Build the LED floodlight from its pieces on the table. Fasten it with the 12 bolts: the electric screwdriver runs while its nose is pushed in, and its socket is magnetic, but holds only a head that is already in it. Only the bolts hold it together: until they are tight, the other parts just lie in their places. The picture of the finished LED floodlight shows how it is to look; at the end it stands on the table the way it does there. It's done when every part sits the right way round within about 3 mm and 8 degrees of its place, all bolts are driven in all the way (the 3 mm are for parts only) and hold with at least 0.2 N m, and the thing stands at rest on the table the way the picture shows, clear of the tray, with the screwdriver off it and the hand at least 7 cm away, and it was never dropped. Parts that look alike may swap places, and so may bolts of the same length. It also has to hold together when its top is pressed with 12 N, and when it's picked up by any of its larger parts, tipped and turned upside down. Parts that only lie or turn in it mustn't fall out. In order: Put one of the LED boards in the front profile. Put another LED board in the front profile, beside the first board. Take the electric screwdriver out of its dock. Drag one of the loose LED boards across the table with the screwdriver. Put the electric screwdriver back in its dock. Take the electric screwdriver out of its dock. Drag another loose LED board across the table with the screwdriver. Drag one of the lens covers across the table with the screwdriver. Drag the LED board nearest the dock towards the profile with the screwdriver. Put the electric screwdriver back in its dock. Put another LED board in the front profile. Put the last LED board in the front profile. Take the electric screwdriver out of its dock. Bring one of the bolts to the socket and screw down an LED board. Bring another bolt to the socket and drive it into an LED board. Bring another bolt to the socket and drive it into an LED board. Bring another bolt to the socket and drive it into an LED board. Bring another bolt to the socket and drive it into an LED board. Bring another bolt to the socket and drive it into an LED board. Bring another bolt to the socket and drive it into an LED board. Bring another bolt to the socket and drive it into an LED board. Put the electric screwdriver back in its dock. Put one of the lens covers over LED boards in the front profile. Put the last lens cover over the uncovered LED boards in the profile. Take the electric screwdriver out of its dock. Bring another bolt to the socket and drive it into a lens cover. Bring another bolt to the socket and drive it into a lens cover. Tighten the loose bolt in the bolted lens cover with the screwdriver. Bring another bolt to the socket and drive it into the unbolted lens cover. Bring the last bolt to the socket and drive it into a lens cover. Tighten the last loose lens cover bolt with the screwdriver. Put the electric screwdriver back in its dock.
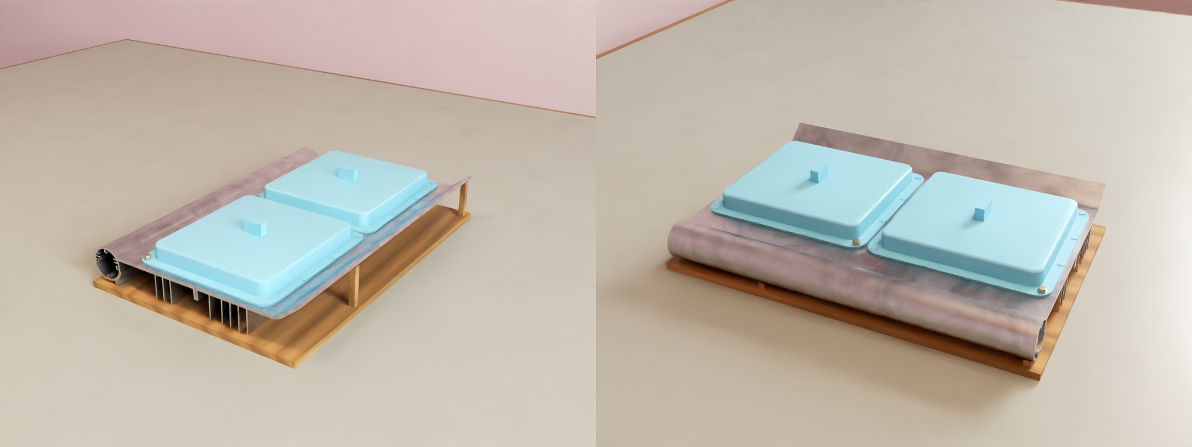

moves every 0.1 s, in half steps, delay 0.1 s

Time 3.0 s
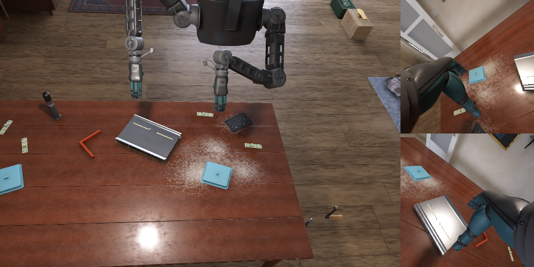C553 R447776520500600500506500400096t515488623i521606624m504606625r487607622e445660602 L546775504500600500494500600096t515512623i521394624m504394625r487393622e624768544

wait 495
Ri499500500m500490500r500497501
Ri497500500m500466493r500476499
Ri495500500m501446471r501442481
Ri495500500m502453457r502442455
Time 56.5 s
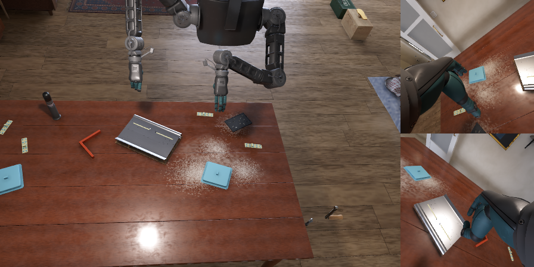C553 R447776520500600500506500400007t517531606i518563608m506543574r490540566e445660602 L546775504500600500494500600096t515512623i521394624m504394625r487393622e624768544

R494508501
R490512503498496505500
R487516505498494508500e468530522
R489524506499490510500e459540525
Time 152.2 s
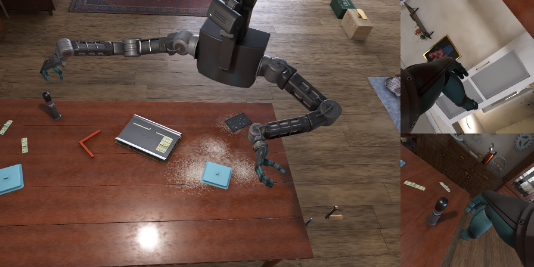C553 R327795548499600501400499494056t515514625i521583626m504587625r488586622e427772594 L604767393571500429571500571075t515498625i521408626m504408625r488408622e672750471

hold
hold
hold
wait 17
R498500496
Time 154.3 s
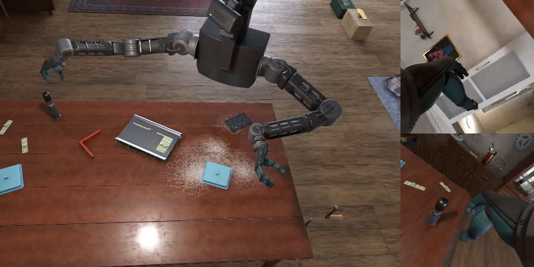C553 R327795548499600501400499494062t515509625i521585626m504585625r488586622e427772594 L604767393571500429571500571075t515498625i521408626m504408625r488408622e672750471

R492502481
R485502465
R480500450
R478498443
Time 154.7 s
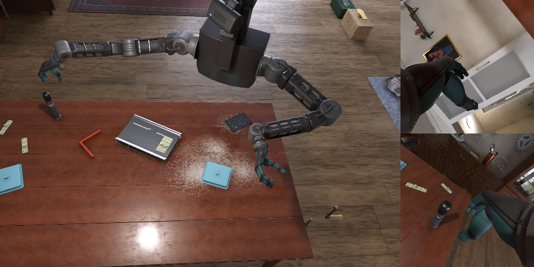C553 R325796543499600501400499494062t515509625i521585626m504585625r488586622e426770591 L604767393571500429571500571075t515498625i521408626m504408625r488408622e672750471

R478498442
R478502442
R480510447
R484520458
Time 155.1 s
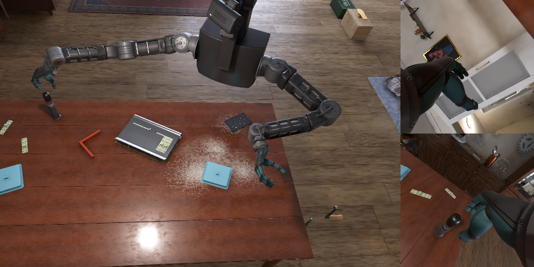C553 R320796529499600501400500494062t515509625i521585626m504585625r488586622e422765575 L604767393571500429571500571075t515498625i521408626m504408625r488408622e671750471

R492536477
R497548490
R500548500
R502540499
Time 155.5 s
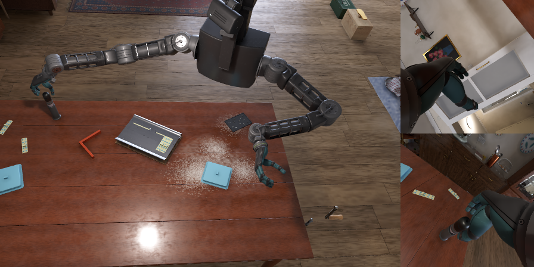C553 R318804526499600501400499494062t515509625i521585626m504585625r488586622e423766571 L604767393571500429571500571075t515498625i521408626m504408625r488408622e671750471

R500534500
R500530500
R500518500
hold
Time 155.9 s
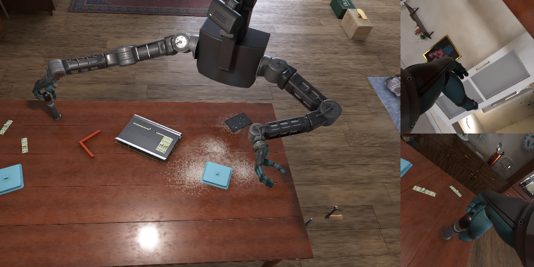C553 R319811526499600501400499494062t515509625i521585626m504585625r488586622e424769570 L604767393571500429571500571075t515498625i521408626m504408625r488408622e672750471

hold
Rt500505500i500495500m500495500r500494500
Rt500510500i500490500r500490500
Rt500504500i500496500m500495500r500495500
Rt500504500i500495500m500495500r500496500
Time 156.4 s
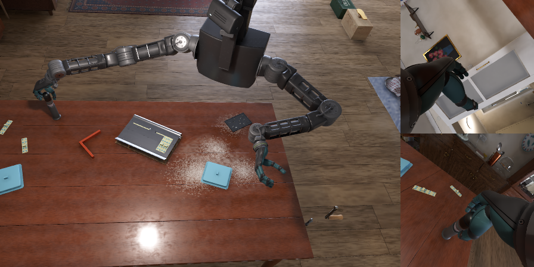C553 R319811526499600501400499494050t515515625i521578626m504581625r488579622e424769570 L604767393571500429571500571075t515498625i521408626m504408625r488408622e672750471

Rt500499500i500499500m500499500
Rt500510498i500493499m500498499
Rt501524495i500486497m500494498r500499500
Rt502531491i500482496m500490498
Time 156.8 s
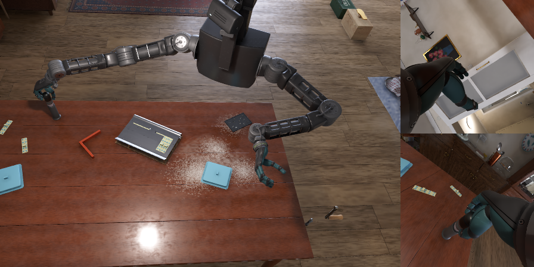C553 R319811526499600501400499494039t515521624i521573625m504577625r488577622e424769570 L604767393571500429571500571075t515498625i521408626m504408625r488408622e672750471

Rt502518495i500488497r500493500
Rt503526490i499480494m500491498
Rt503529488i499478493m501490497
Rt503532486i499476492m501488497r500495500
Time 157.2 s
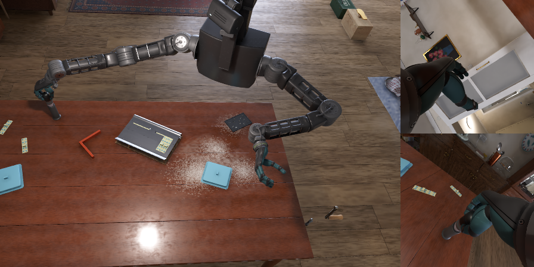C553 R319811526499600501400499494028t516529623i521570625m504573624r488571622e424769570 L604767393571500429571500571075t515498625i521408626m504408625r488408622e672750471

hold
Rt504532486i498476492m500487497r500496500
hold
Ri499476492
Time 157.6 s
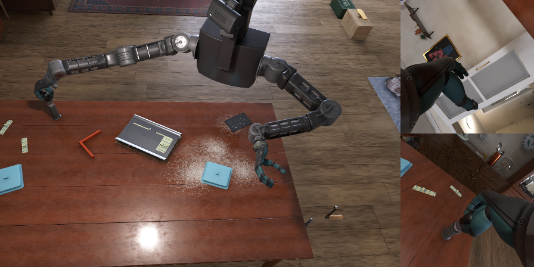C553 R319811526499600501400499494027t516529623i521569625m504572625r488565622e424769570 L604767393571500429571500571075t515498625i521408626m504408625r488408622e672750471

hold
hold
hold
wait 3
R500492500
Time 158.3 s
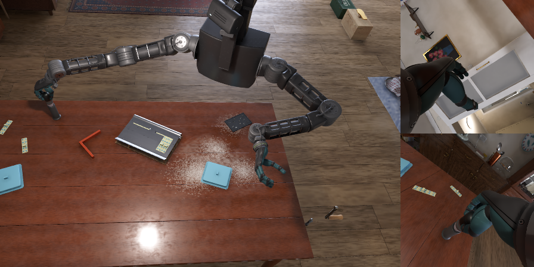C553 R319811526499600501400499494027t516529623i521569625m503572625r488565622e424769570 L604767393571500429571500571075t515498625i521408626m504408625r488408622e672750471

R498480501t503533486
R497462499m501488496
R497446499
R499430498
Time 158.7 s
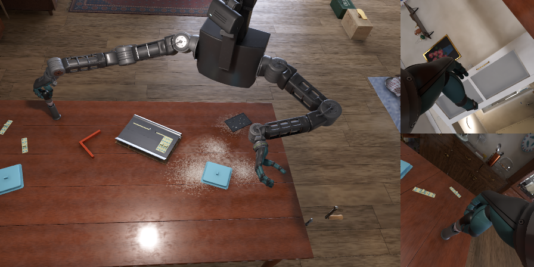C553 R319805526499600501400499494027t515529623i522568625m504572625r488565622e423767570 L604767393571500429571500571075t515498625i521408626m504408625r488408622e672750471

R499420498
R497416499
R496416500
R496424500
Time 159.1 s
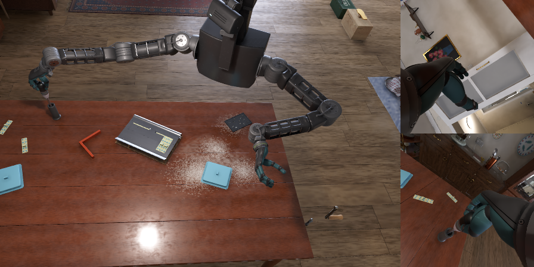C553 R318790526499600501400499494027t515529623i522568625m504572625r488565622e422762570 L604767393571500429571500571075t515498625i521408626m504408625r488408622e672750471

R498436501
R500458500
Rt504533486
R500496500
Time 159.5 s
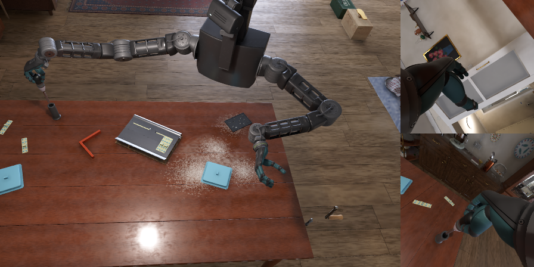C553 R318779526499600501400499494027t515529623i522568625m504572625r488565622e421756567 L604767393571500429571500571075t515498625i521408626m504408625r488408622e672750471

hold
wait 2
Rt505533485
hold
hold
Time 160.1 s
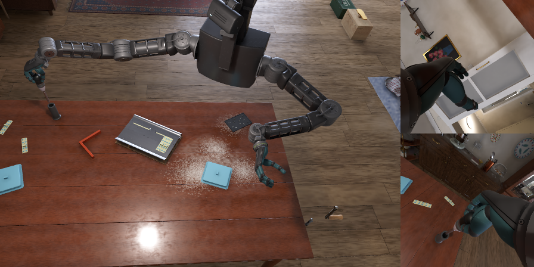C553 R318779526499600501400499494027t515529623i522568625m504572625r488565622e421756567 L604767393571500429571500571075t515498625i521408626m504408625r488408622e672750471

Rt504533486
hold
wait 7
Rm501487495
hold
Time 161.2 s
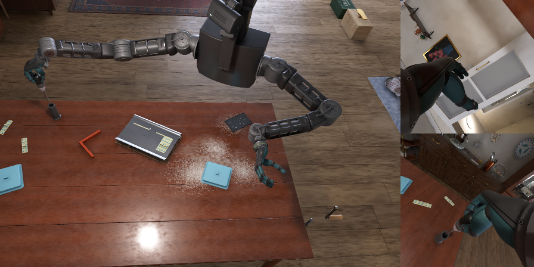C553 R318779526499600501400499494027t516529623i522568625m504572625r488565622e421756567 L604767393571500429571500571075t515498625i521408626m504408625r488408622e672750471

hold
hold
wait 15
Re498490513
Re495482521
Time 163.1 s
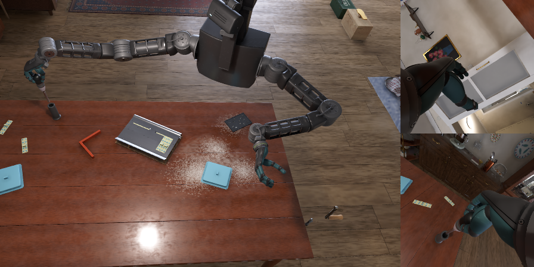C553 R318779526499600501400499494027t516528623i522568625m504572625r488565622e420756567 L604767393571500429571500571075t515498625i521408626m504408625r488408622e672750471

Re497482520
Re497482515
Re497482515
Re497482515
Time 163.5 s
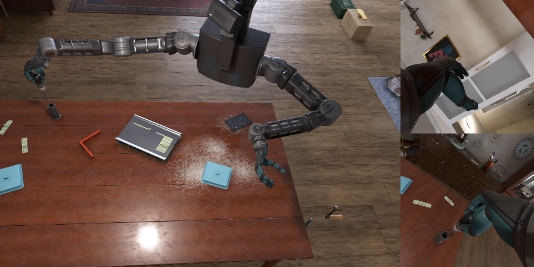C553 R318779526499600501400499494027t516528623i522568625m504572625r488565622e420753570 L604767393571500429571500571075t515498625i521408626m504408625r488408622e672750471

Re498482513
Re499482510
Re499482510
R499498498e499484510
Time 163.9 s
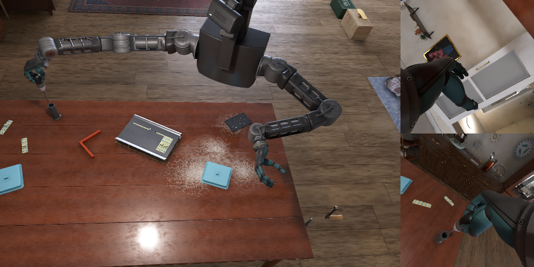C553 R318779526499600501400499494027t516528623i522568625m504572625r488565622e419748574 L604767393571500429571500571075t515498625i521408626m504408625r488408622e672750471

hold
Re499486507
hold
hold
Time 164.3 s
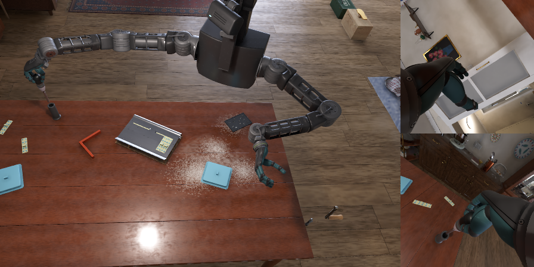C553 R318778526499600501400499494027t516528623i522568625m504572625r488565622e419745575 L604767393571500429571500571075t515498625i521408626m504408625r488408622e672750471

R500500500
Rt505533486
hold
Rt504533486
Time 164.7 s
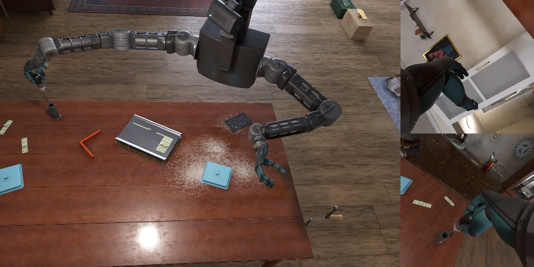C553 R318779526499600501400499494027t516528623i522568625m504571625r488565622e419745575 L604767393571500429571500571075t515498625i521408626m504408625r488408622e672751471

hold
hold
B503501500
B514506500
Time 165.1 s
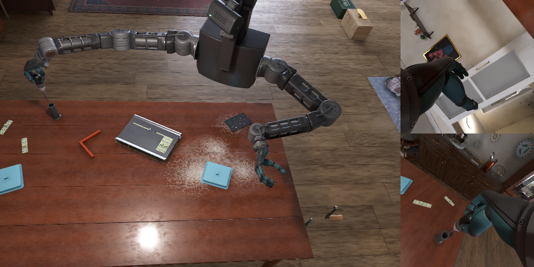C553 R318779526499600501400499494026t517528623i522568625m504571625r488565622e419745575 L604767393571500429571500571075t515498625i521408626m504408625r488408622e672751471

B528512500
B540517499
B543519499
B538517500
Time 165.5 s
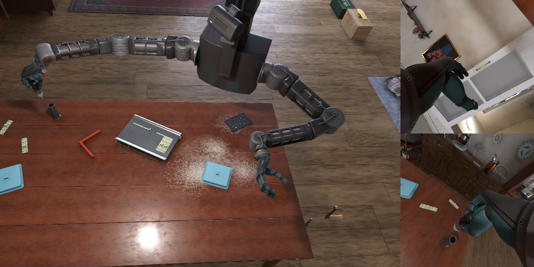C553 R319779512499600501400499494026t517528623i522568625m504571625r488565622e420745564 L604767379570500429571500570075t515498625i521408626m504408625r488408622e672751460

Rt502533486 B526512500
hold
hold
Rt503533486m501487495
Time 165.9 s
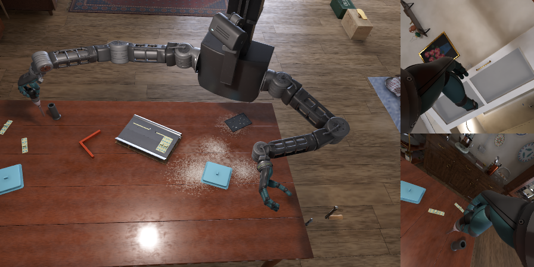C553 R320779502499600501400499494027t516528623i522568625m504571625r488565622e421745551 L605767368571500429571500571075t515498625i521408626m504408625r488408622e673751447

hold
hold
hold
hold
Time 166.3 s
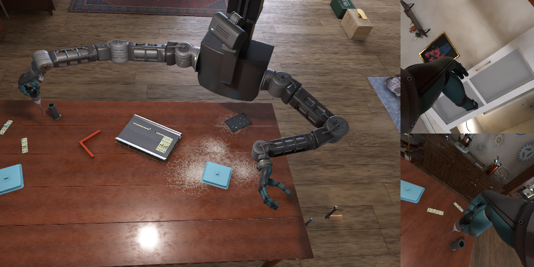C553 R319779503499600501400499494027t516528623i522568625m504571625r488565622e421745552 L605767369570500429571500570075t515498625i521408626m504408625r488408622e673751447

hold
hold
hold
Rt504533486
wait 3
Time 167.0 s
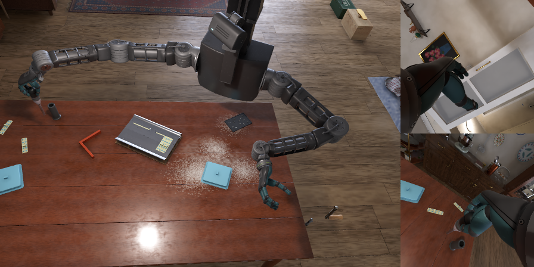C553 R319779503499600501400499494027t516528623i522568625m504571625r488565622e421745552 L605767369570500429571500570075t515498625i521408626m504408625r488408622e673751447

hold
R497502495500500504500
R495514482499498512500
R494528467498494522500
R491542455496492530500
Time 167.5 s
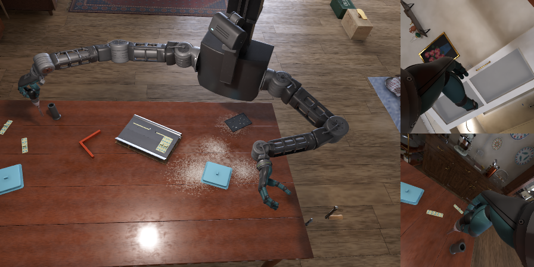C553 R318781500493600501400493493027t516528623i522568625m504571625r488565622e421746553 L605767369570500429571500570075t515498625i521408626m504408625r488408622e673751447

R488554449496492534500
R488560448497492536500
R486562449497490536500
R483562452496490534500
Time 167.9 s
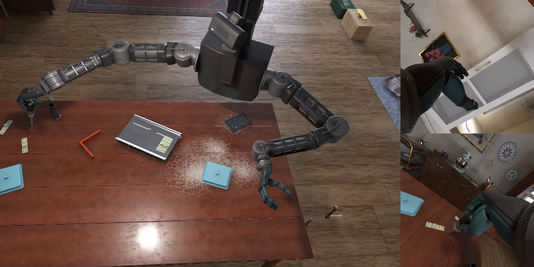C553 R314795488465594497407465486026t516528623i522568625m504571625r488565622e421752555 L605767369570500429571500570075t515498625i521408626m504408625r488408622e673751447

R482562455496492534500
R483562457496492534500
R485558460496492530500
R486548469496494522500
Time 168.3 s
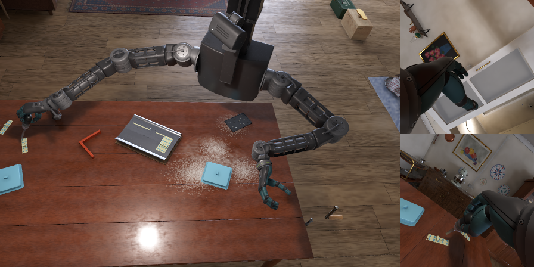C553 R311808479445583491419445482026t516528623i522567625m504571624r488565622e423761547 L605767369571500429571500571075t515498625i521408626m504408625r488408622e673751447

R490530481500498516500
R495512491500500509500
R497500499499500503500
hold
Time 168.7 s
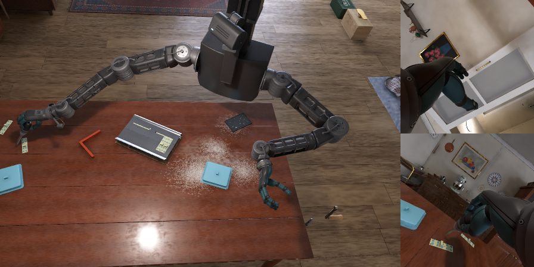C553 R309812476440579490423439481026t516528623i522567625m504571624r488565622e424765542 L605767369570500429571500570075t515498625i521408626m504408625r488408622e673751447

hold
hold
hold
hold
hold
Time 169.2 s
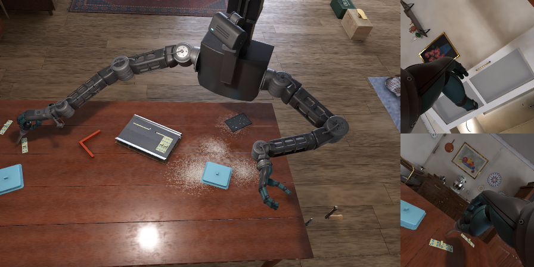C553 R309812476440579490423439481026t516528623i522567625m504571624r488565622e424765542 L605767369570500429571500570075t515498625i521408626m504408625r488408622e673751447

hold
hold
Rt505533486
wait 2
Rt503533486
hold
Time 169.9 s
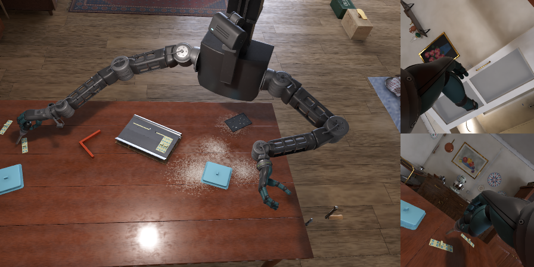C553 R309812476440579490423439481026t517528623i522567625m504571624r488565622e424765542 L605767369570500429571500570075t515498625i521408626m504408625r488408622e673751447

hold
hold
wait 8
Rt502533486
hold
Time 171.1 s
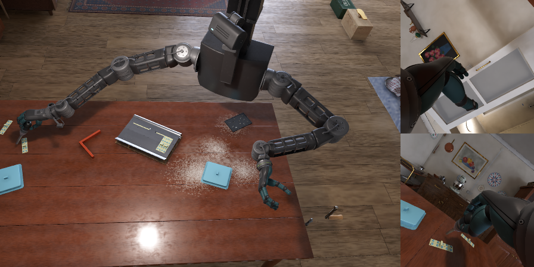C553 R309812476440579490423439481026t517528623i522567625m504571624r488565622e424765542 L605767369570500429571500570075t515498625i521408626m504408625r488408622e673751447

hold
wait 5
Rt504533486
hold
hold
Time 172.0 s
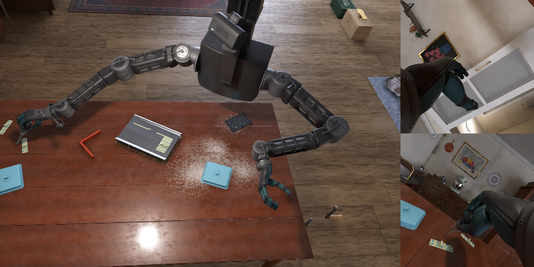C553 R309812476440579490423439481026t516528623i522567625m504571624r488565622e424765542 L605767369570500429571500570075t515498625i521408626m504408625r488408622e673751447

hold
hold
Rm501487495
hold
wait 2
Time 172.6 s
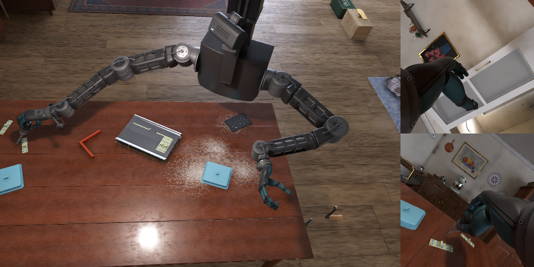C553 R309812476440579490423439481026t516528623i522567625m505571624r488565622e424765542 L605767369570500429571500570075t515498625i521408626m504408625r488408622e673751447

hold
R500504500
R504518498499498503500
R505528497
R504528498
R503520501
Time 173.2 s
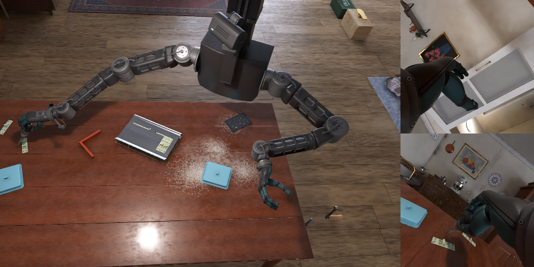C553 R310817476439579489424438481026t516528623i522567625m505571624r488565622e425767540 L605767369570500429571500570075t515498625i521408626m504408625r488408622e673751447

R506512503
R513504507
R519498510499500498500
R525494512500500496500
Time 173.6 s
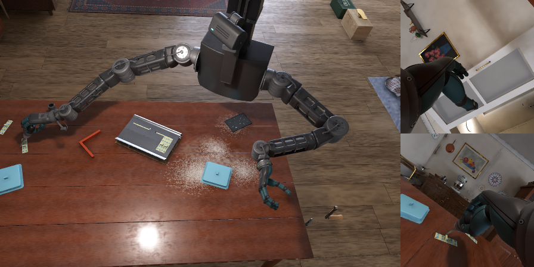C553 R312819476439579489424438481026t516528623i522567625m505571624r488565622e424767545 L605767369570500429571500570075t515498625i521408626m504408625r488408622e673751447

R531490515502500495500
R539490518502500492500
R542492518502500492500
R535488515502500492500
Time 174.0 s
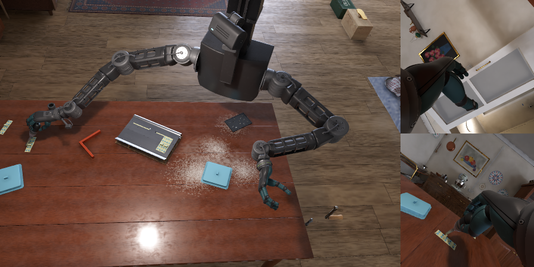C553 R320818480443582490421442481026t516528623i522567625m505571624r488565622e423762556 L605767369570500429571500570075t515498625i521408626m504408625r488408622e673751447

R521478509
R504466503501500497500
R494460497
R493466495
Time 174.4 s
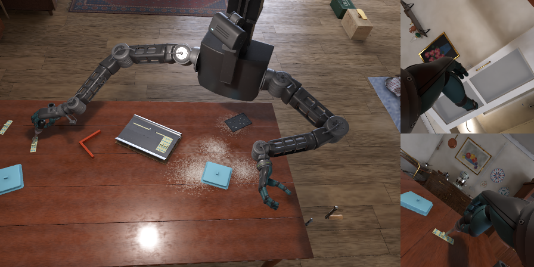C553 R323813482446583491419445480026t516528623i522567625m505571624r488565622e422757560 L605767369570500429571500570075t515498625i521408626m504408625r488408622e673751447

R496480497
hold
hold
R497498499500500500500
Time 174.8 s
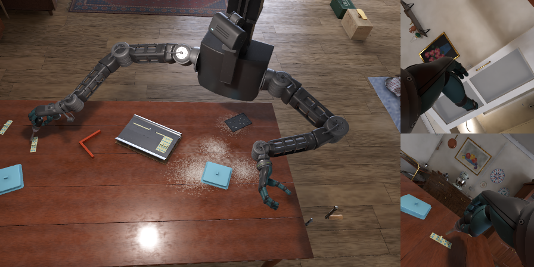C553 R323810481446584491419445480026t516528623i522567625m505571624r488565622e422757560 L605767369570500429571500570075t515498625i521408626m504408625r488408622e673751447

hold
hold
hold
R500498500
